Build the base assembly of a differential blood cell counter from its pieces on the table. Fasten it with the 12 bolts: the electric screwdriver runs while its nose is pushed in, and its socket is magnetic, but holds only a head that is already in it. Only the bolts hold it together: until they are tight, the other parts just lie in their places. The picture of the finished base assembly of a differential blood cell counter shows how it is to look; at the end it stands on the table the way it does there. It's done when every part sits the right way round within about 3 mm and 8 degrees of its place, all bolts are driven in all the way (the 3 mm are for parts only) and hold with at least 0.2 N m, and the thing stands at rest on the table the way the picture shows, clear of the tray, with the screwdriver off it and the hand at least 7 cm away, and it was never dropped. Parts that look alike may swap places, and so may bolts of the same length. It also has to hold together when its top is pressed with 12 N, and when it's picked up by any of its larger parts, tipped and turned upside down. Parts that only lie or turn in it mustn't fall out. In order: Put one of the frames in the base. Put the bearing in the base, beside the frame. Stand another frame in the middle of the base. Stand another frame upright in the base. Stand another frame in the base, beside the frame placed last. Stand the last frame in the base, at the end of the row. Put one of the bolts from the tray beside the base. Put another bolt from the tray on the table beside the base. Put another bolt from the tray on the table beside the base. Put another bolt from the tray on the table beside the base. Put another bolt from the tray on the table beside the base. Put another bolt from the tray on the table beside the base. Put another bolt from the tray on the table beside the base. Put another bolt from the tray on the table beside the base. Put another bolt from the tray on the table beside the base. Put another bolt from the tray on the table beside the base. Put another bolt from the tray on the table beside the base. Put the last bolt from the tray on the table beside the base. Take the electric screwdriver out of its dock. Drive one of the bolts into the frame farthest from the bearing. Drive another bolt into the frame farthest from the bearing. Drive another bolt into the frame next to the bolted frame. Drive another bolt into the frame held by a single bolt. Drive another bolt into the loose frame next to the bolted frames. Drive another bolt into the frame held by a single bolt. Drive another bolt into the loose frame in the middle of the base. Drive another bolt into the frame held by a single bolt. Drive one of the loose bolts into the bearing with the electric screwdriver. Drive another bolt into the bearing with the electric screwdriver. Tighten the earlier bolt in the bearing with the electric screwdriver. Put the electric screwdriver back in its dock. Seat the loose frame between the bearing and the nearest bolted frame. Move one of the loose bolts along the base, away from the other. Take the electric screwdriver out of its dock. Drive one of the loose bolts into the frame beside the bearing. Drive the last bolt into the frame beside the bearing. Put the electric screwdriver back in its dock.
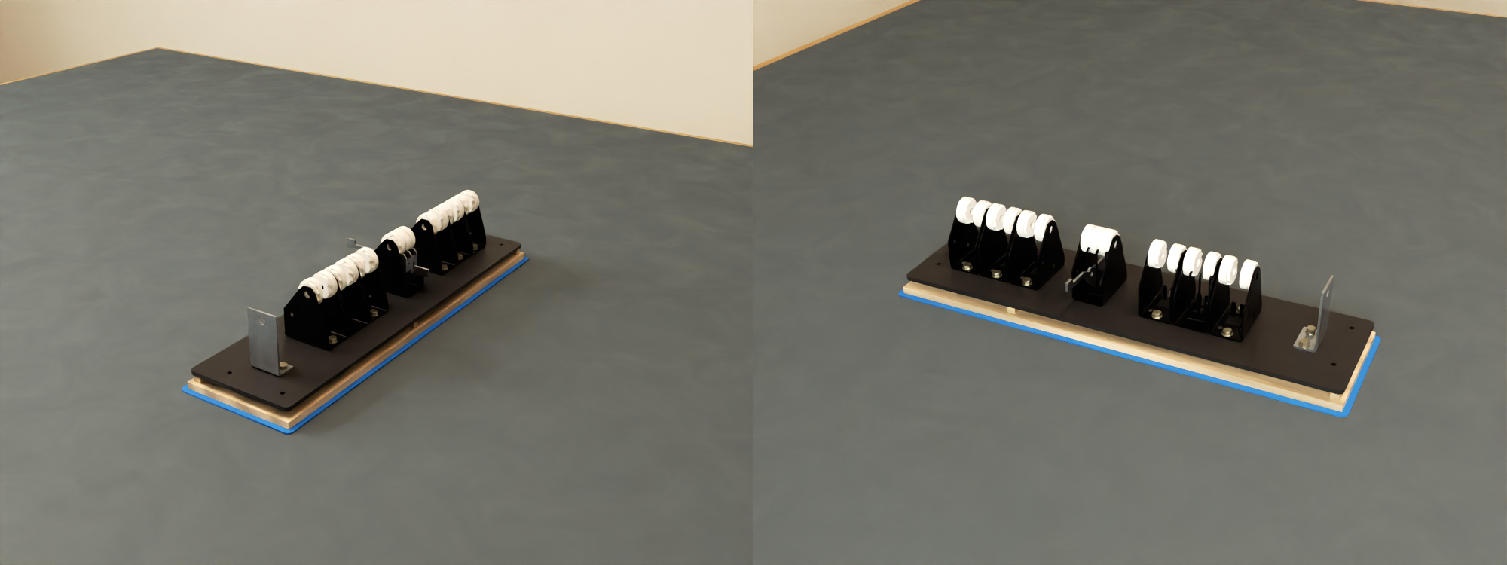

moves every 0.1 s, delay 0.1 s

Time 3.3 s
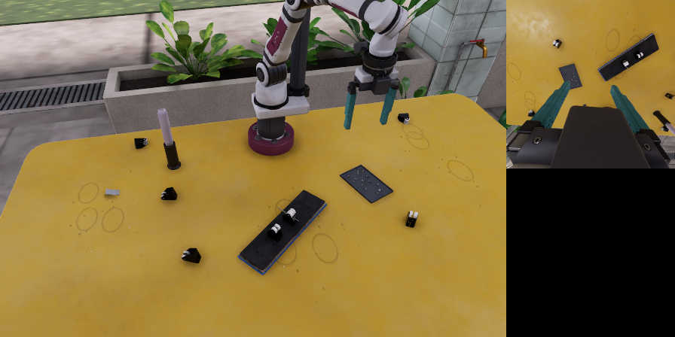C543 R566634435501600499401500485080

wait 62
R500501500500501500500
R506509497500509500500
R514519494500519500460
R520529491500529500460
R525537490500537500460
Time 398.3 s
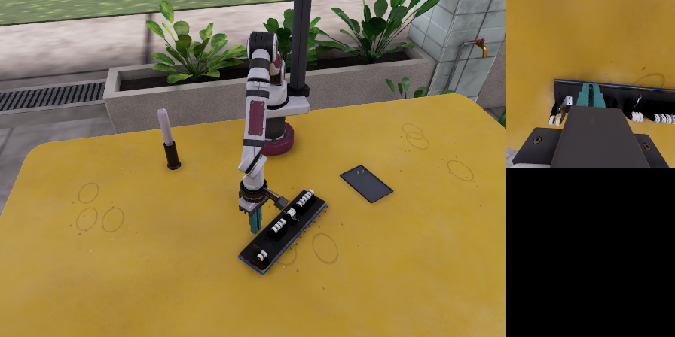C543 R497711415501600501565498576006

R500503500500500501500
hold
R500500500
hold
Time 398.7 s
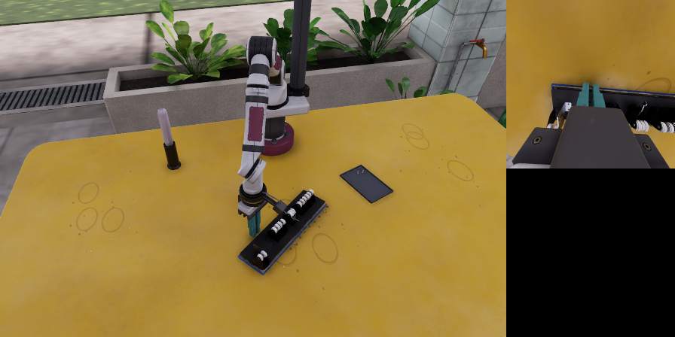C543 R497713415500600501565499576006

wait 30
R500501501
R499505502
R499507502
R501507501
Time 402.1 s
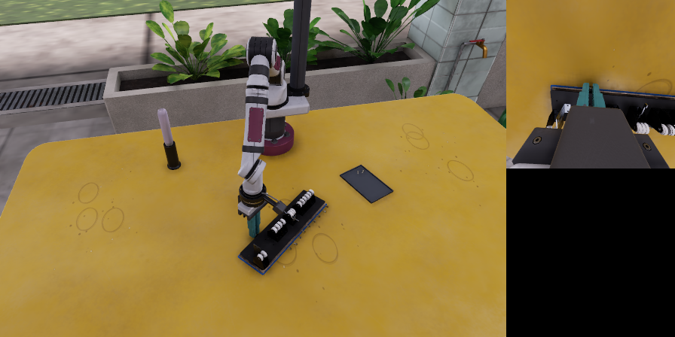C543 R496714416500600501565499576006

R502505500
R501503499
hold
R500501500
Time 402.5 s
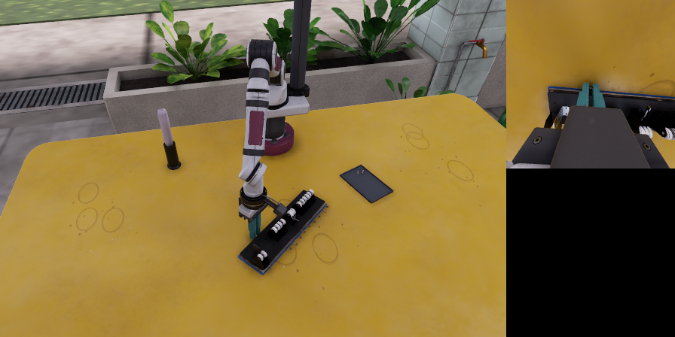C543 R497716416500600501565499576006

hold
R500501500
R500501500500500500505
hold
hold
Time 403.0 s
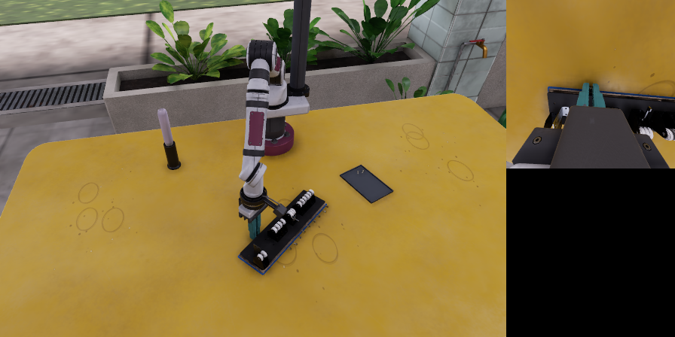C543 R497716416500600501565499576006

hold
hold
hold
hold
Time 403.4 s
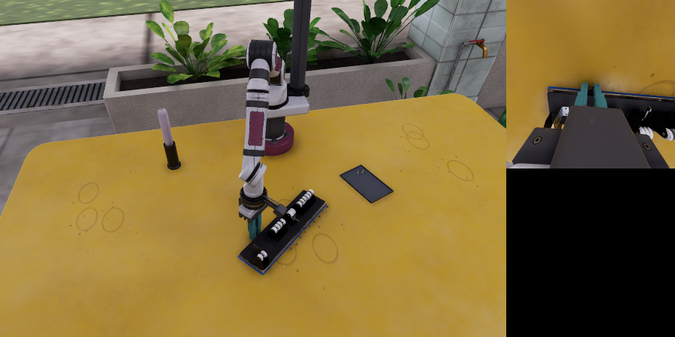C543 R497716416500600501565499576011

hold
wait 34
R500498500
R500493500
R504485500500499500500
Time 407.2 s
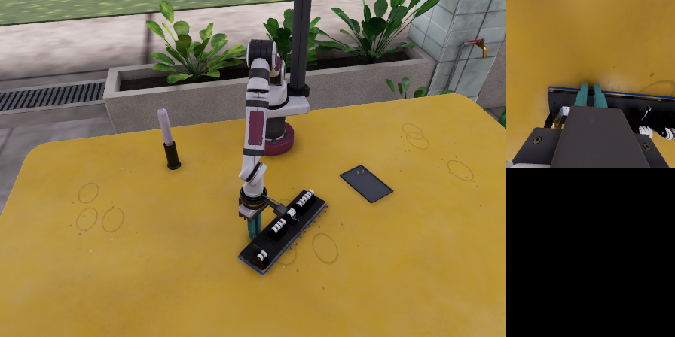C543 R497716416500600501565499576011

R512476499500496499500
R520468500500493499500
R528463501500490499500
R534460503500487498500
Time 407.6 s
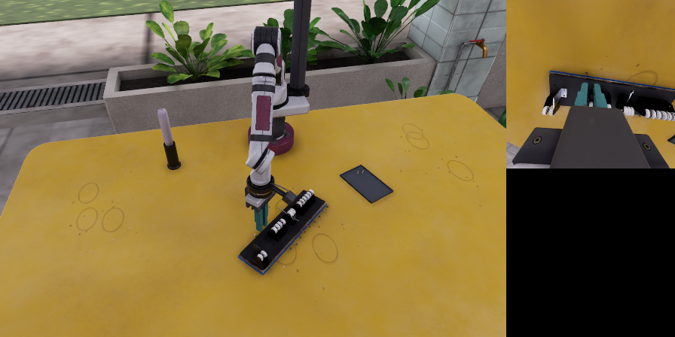C543 R503704416500600501559499581011

R537461507500486497500
R540465510500485497500
R543471511501483496500
R546477514501481496500
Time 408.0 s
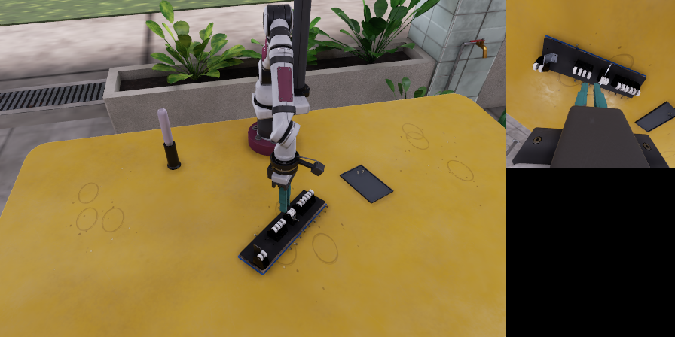C543 R520688419503600500540499592011

R549483518501480496500
R551488522501480496500
R550492525501480496500
R550495528501479495500
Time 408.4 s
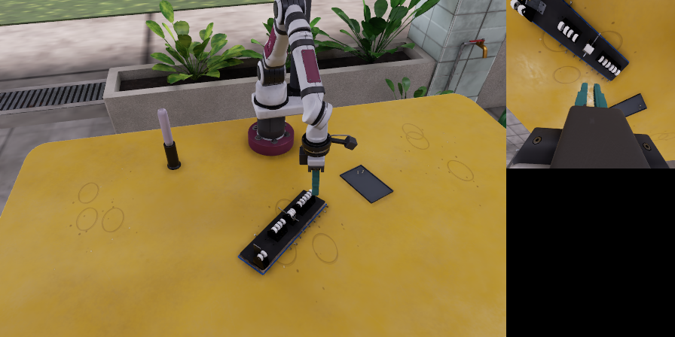C543 R544681429508600502507497600011

R549497530501478495500
R548499532502478495500
R544501535502478495500
R541504538502478495500
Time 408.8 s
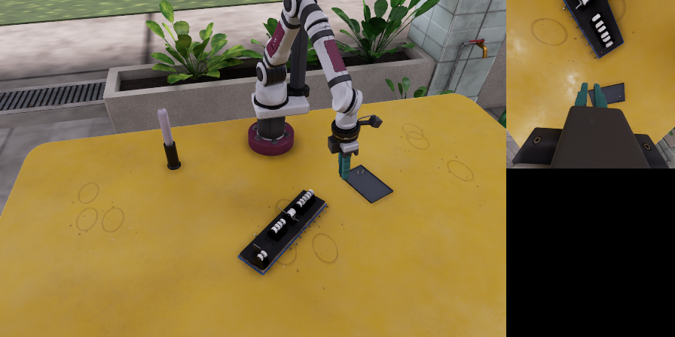C543 R562680441512599506478496598011

R538508540502478495500
R535512541502478495500
R532516542502478496500
R528522541502479496500
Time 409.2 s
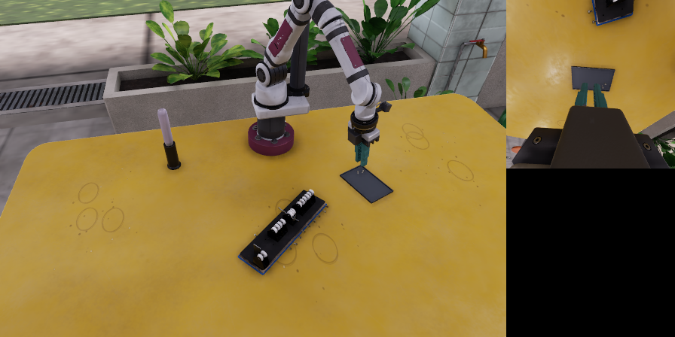C543 R578684458514598512447497585011

R522531539502482496500
R516537536503484496500
R514540532502485497500
R512539526502487497500
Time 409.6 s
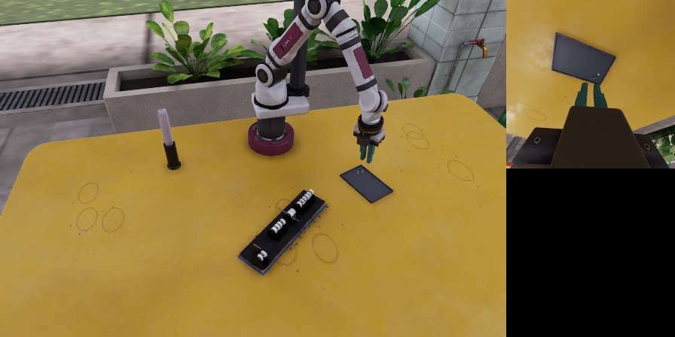C543 R587698475514597518426498568011

R508533517501492498500
R504525508500496498500
R501512503
hold
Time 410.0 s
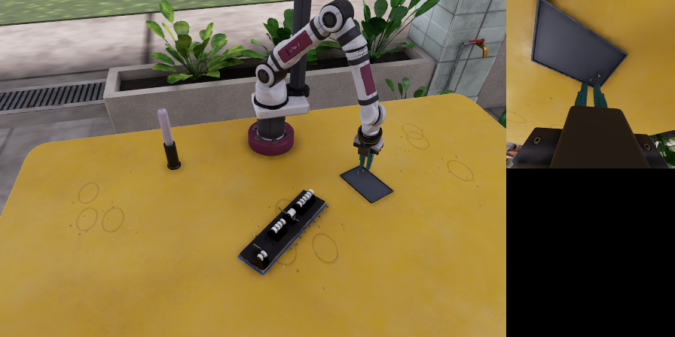C543 R590711481514597521419499559011

hold
hold
R500501500
hold
R500500500
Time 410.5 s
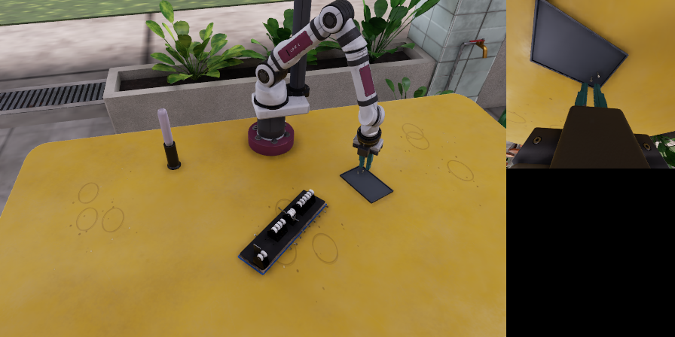C543 R590711481514597520420499559011

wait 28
R500501500
R500505500
R500509500
R501509499
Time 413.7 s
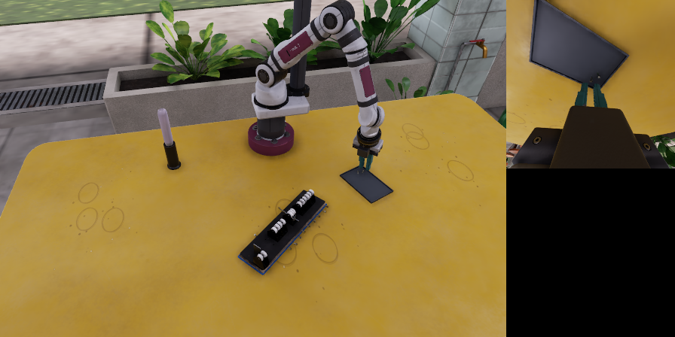C543 R590712481514597520419499559011

R501507499
R500503499500500500500
R500501500
R500501500
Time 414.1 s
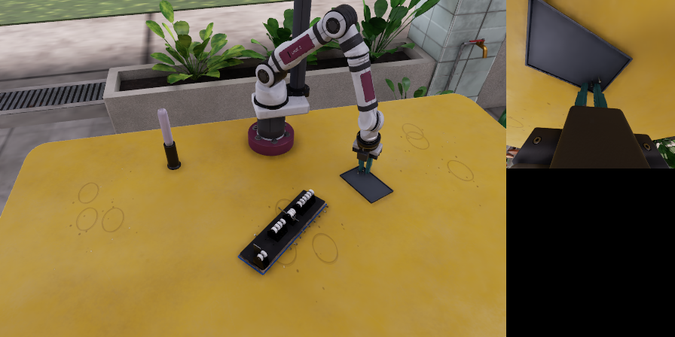C543 R590715481514597521419499559011

hold
R501501500500500500497
hold
R500501501500500501497
hold
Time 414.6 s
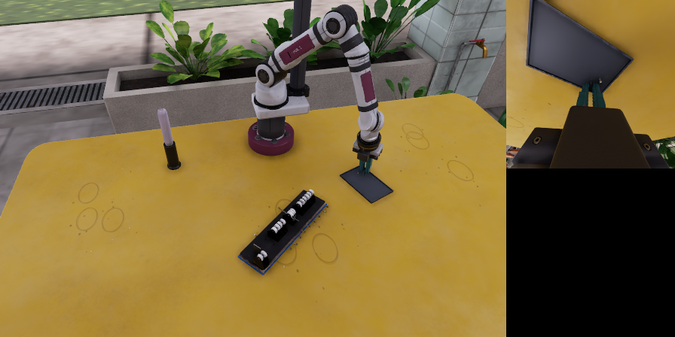C543 R590715481515597521420499559007

R499501501501500500500
hold
hold
hold
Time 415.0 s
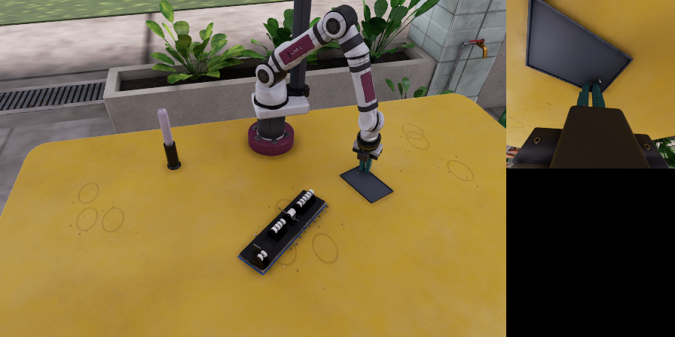C543 R590715481514597521420499560006

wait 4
R500498501
R499493501
R497486496499498500500
R495479487497495500500
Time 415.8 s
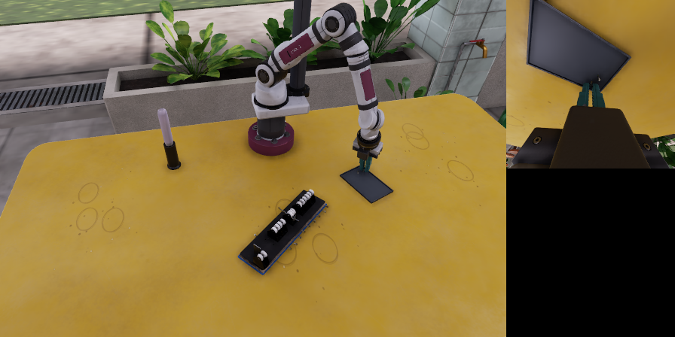C543 R590713481514597521419499559006

R491474478496491500500
R485471470494487499500
R479471464493484500500
R475475461493482501500
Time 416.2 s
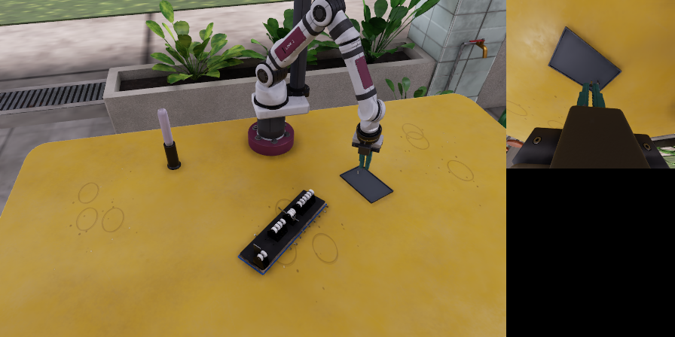C543 R585701470513598516411505546006

R471481460493481502500
R468486461493480503500
R466490463494479504500
R462493464495479505500
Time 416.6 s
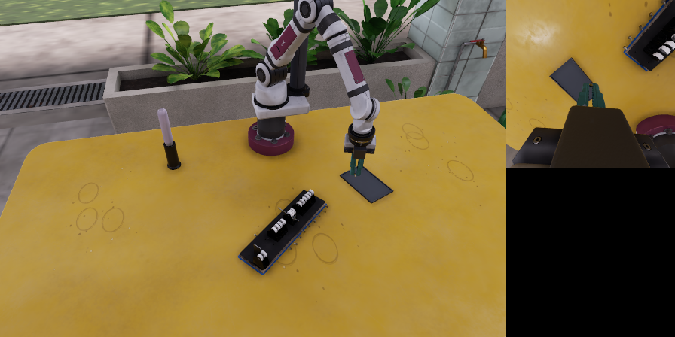C543 R570693451507599509401506514006

R459496465496479505500
R456497467497479505500
R455498469498480506500
R455500471499480506500
